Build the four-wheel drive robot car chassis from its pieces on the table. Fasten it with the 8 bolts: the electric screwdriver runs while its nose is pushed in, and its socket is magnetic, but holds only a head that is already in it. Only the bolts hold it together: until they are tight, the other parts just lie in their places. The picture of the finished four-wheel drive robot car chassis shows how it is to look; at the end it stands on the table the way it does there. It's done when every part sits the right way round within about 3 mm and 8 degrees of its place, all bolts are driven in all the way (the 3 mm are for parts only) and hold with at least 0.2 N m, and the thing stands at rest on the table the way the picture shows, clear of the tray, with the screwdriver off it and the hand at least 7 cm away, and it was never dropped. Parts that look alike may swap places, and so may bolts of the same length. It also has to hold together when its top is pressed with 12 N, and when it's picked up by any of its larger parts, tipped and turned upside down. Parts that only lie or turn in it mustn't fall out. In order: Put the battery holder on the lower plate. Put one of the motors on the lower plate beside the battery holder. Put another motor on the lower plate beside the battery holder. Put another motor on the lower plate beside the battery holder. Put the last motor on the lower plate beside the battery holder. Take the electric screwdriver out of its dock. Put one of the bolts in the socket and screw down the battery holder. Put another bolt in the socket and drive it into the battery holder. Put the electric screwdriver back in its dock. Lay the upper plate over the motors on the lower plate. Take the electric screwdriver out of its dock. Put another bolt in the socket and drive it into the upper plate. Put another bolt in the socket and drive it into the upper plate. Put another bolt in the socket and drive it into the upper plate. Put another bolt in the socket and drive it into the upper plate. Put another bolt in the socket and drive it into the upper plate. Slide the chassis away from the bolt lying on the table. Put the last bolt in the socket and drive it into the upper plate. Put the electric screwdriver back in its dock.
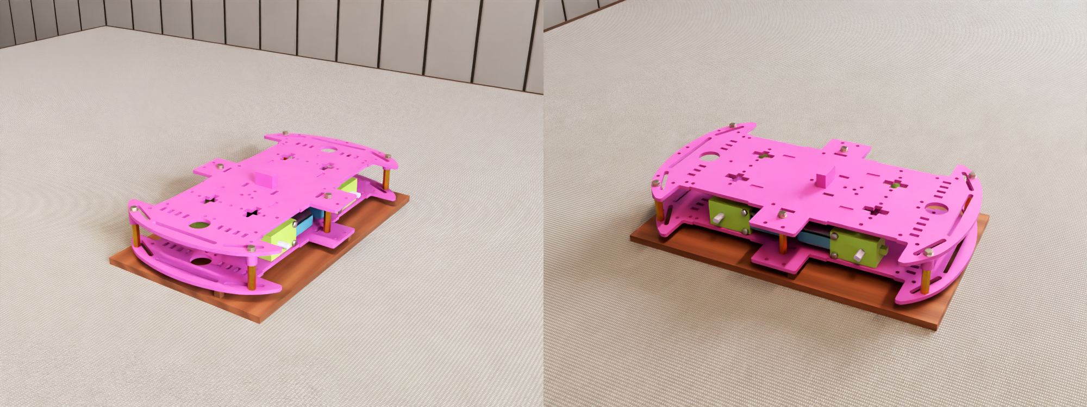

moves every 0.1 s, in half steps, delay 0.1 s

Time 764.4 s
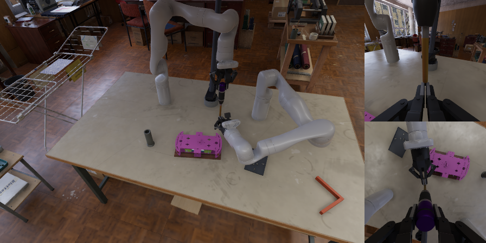C543 R537654470501600496400501497031e470570509 L537700468481523595598498520002e629665397

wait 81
L500498500500500500507
hold
hold
R502498500
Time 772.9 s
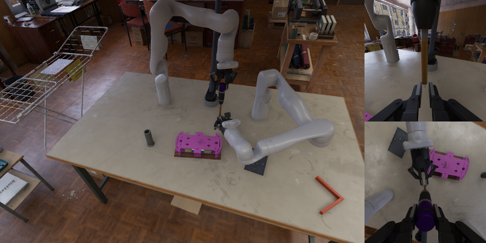C543 R537654470501600496400501497031e471570509 L537700468481523595598498520013e629665397

hold
hold
hold
R500494500 L501500492
R500488500 L503498484
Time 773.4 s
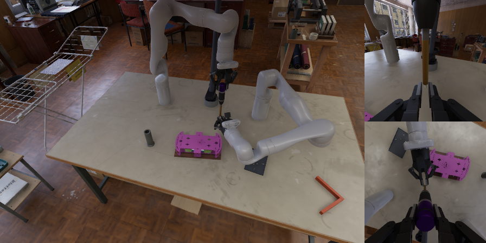C543 R537654469501600496400501497031e470569509 L537700468481523595598498520013e629665397

R500486500 L505494471
R498488500 L505492467500500498500
R488496497 L505494471499498486500
R473502490 L505500484497496470500
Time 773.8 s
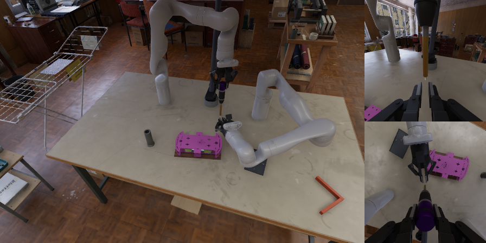C543 R537652469501600496400501497031e470569509 L538699462480523595598498521013e629664397

R452512480 L504506502494492454500
R435516472 L505510516491488443500
R419520465 L508510519490484437500
R408522460 L509510511488482437500e477406512
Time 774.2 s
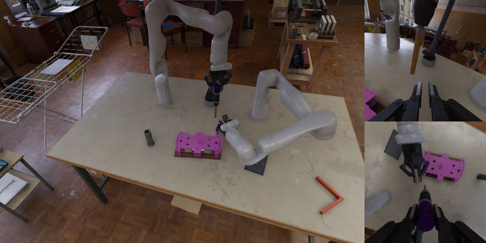C543 R528654466501600496400501497031e465568511 L538700462484532593592470527013e626650397

R406528460 L514506503486480439500
R416532463 L518504496484478439500
R446544477 L519502488483474441500
R473552488e485506485 L524502482483472443500
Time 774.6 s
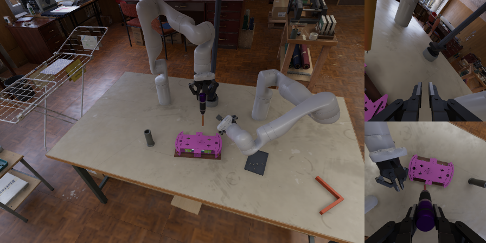C543 R509660458502600496400502497031e455566513 L540703463489547587564436543013e620630400

R492546499 L528502473481468446500
R496532498500500500500 L528502471481466446500
R500514500 L529502463477464448500
L533502461477464450500
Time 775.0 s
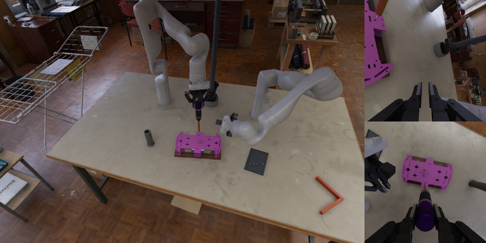C543 R506670456502600496400501497031e453567510 L545705458492562578523425562013e617609409

R502498500 L534500455476460454500
L536502451474458456500
L537502444474456458500
L537506442472454460500
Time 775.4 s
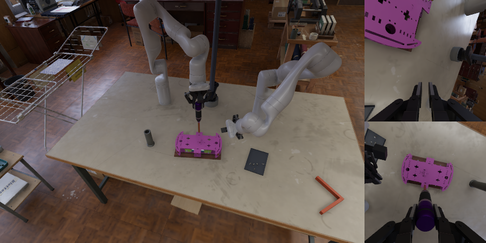C543 R506671456502600496400502497031e453567510 L553706447495576564477436574013e613592421

L539508438470452463500
L538512436471452467500
L540516434471450470500
L540520434469448473500
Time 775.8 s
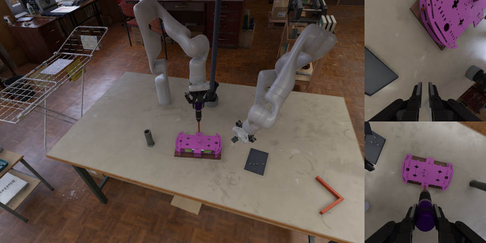C543 R506671456502600496400502497031e453567510 L562708434498588547438463569013e609581433

L540520432468446477500
L540522432468446481500
L542526432468446485500e491480529
L539530438469448487500
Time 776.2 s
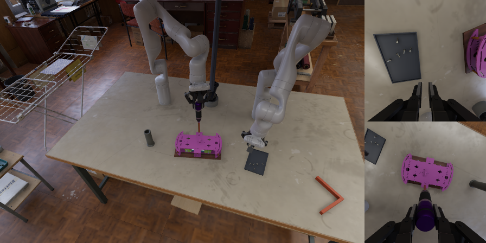C543 R506671456502600496400502497031e453567510 L572712419500596526411488543013e606575440

L530538451473458490500
L521544466481470494500
L512542483489484495500
L505532493
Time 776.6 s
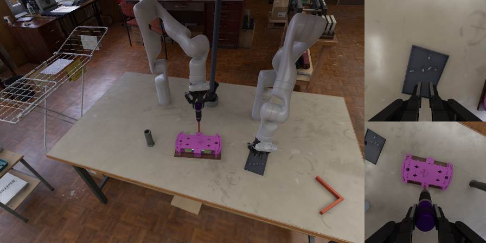C543 R506671456502600496400502497031e453567510 L579719409501600509401500514013e603575441

L498518502
hold
hold
L500500500
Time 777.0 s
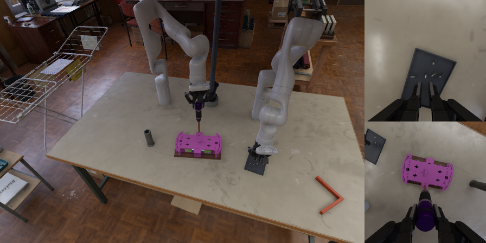C543 R506671456502600496400502497031e453567510 L580723408502600507401501511013e601576439

hold
hold
hold
hold
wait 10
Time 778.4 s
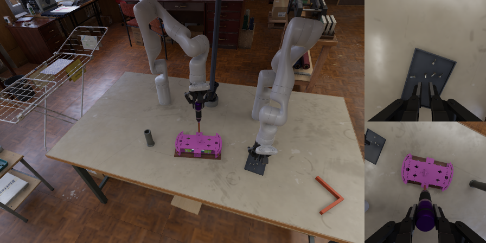C543 R506671456502600496400502497031e453567510 L580723408502600507401501512013e601576439

hold
hold
hold
hold
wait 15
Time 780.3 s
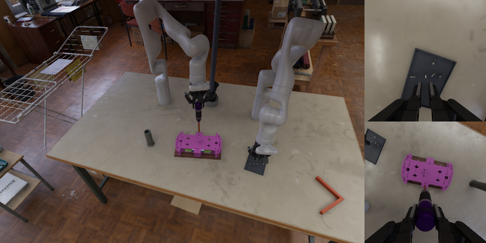C543 R506671456502600496400502497031e453567510 L580723408502600507401501512013e601576439

hold
hold
hold
hold
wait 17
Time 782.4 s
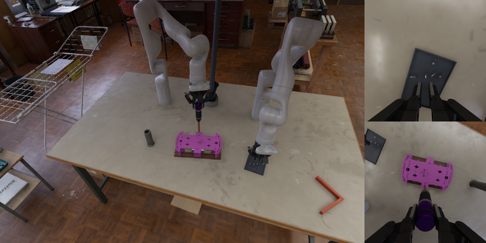C543 R506671456502600496400502497031e453567510 L580723408502600507401501512013e601576439

hold
hold
hold
hold
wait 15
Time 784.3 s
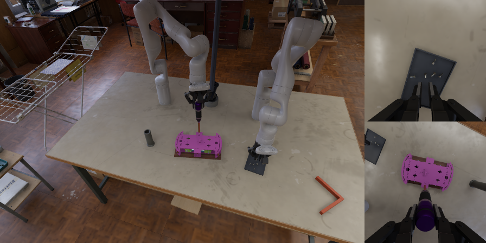C543 R506671456502600496400502497031e453567510 L580723408502600507401501512013e601576439

hold
hold
hold
hold
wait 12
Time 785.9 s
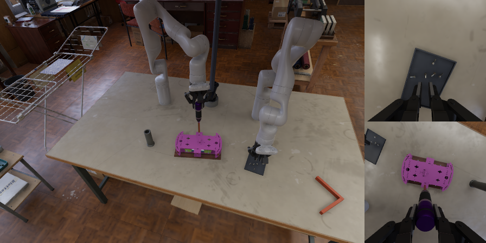C543 R506671456502600496400502497031e453567510 L580723408502600507401501512013e601576439

hold
hold
hold
hold
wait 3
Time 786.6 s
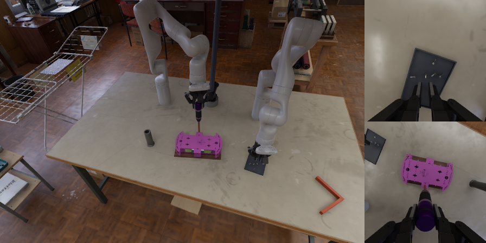C543 R506671456502600496400502497031e453567510 L580723408502600507401501512013e601576439

hold
hold
hold
hold
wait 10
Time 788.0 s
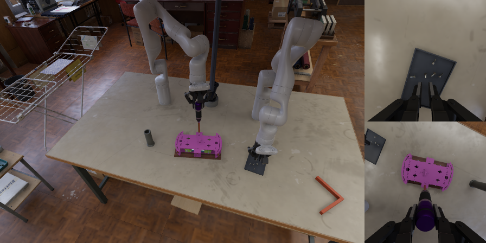C543 R506671456502600496400502497031e453567510 L580723408502600507401501512013e601576439

hold
hold
hold
hold
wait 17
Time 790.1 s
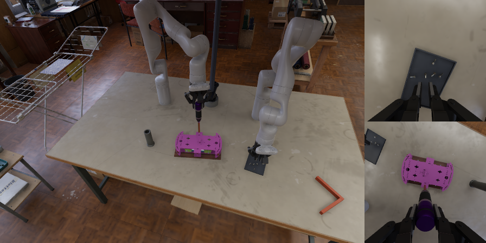C543 R506671456502600496400502497031e453567510 L580723408502600507401501512013e601576439

hold
hold
hold
hold
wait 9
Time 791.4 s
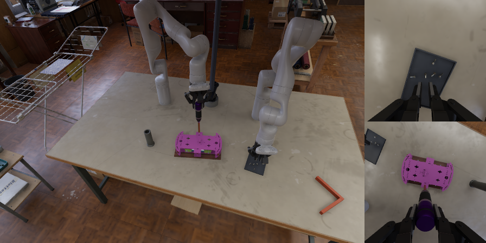C543 R506671456502600496400502497031e453567510 L580723408502600507401501512013e601576439

hold
hold
hold
hold
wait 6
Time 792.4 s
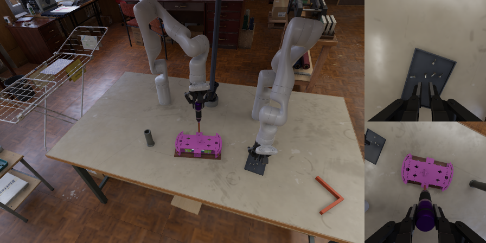C543 R506671456502600496400502497031e453567510 L580723408502600507401501512013e601576439

hold
hold
hold
hold
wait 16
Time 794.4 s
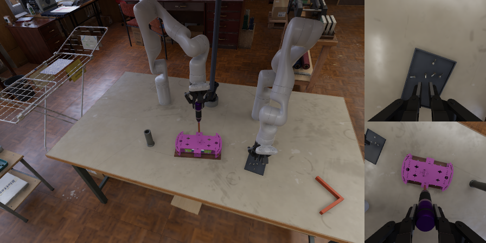C543 R506671456502600496400502497031e453567510 L580723408502600507401501512013e601576439

hold
hold
hold
hold
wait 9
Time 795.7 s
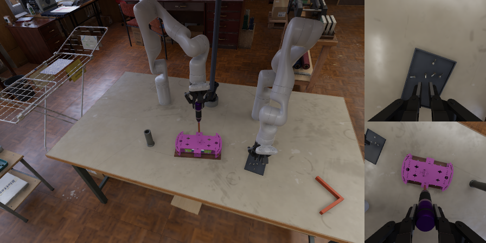C543 R506671456502600496400502497031e453567510 L580723408502600507401501512013e601576439

hold
hold
hold
hold
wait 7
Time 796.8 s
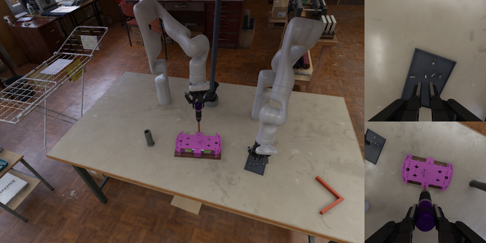C543 R506671456502600496400502497031e453567510 L580723408502600507401501512013e601576439

hold
hold
hold
hold
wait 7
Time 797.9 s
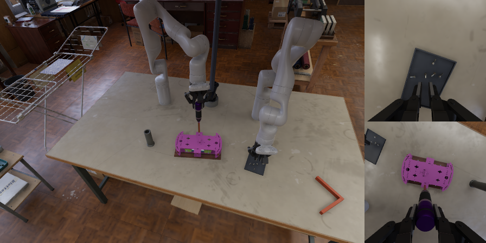C543 R506671456502600496400502497031e453567510 L580723408502600507401501512013e601576439

hold
hold
hold
hold
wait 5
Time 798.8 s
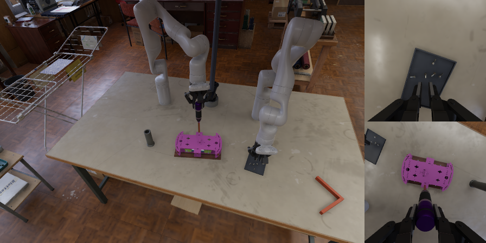C543 R506671456502600496400502497031e453567510 L580723408502600507401501512013e601576439

hold
hold
hold
hold
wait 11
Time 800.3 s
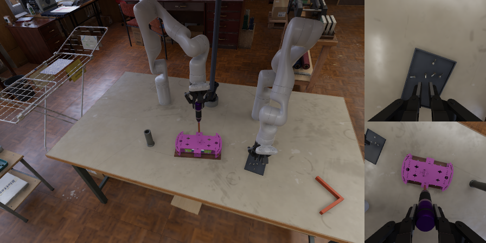C543 R506671456502600496400502497031e453567510 L580723408502600507401501512013e601576439

hold
hold
hold
hold
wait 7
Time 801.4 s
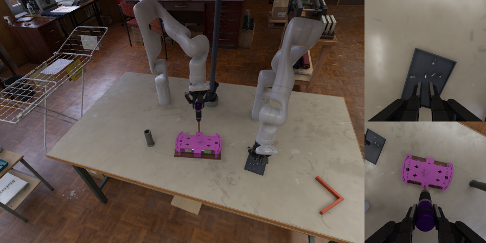C543 R506671456502600496400502497031e453567510 L580723408502600507401501512013e601576439

hold
hold
hold
hold
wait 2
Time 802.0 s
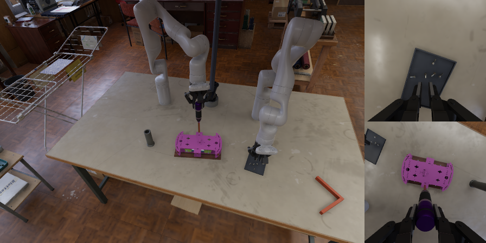C543 R506671456502600496400502497031e453567510 L580723408502600507401501512013e601576439

hold
hold
hold
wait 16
L500504500500500500503
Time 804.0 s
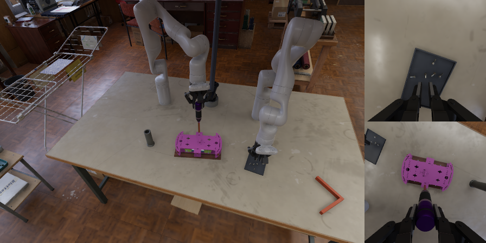C543 R506671456502600496400502497031e453567510 L580723408502600507401501512013e601576439

R500502498 L500510500500502500503
R500506496 L500518500500504500496
R500510498 L500522500500506500500
R500508500 L498522500500506500500
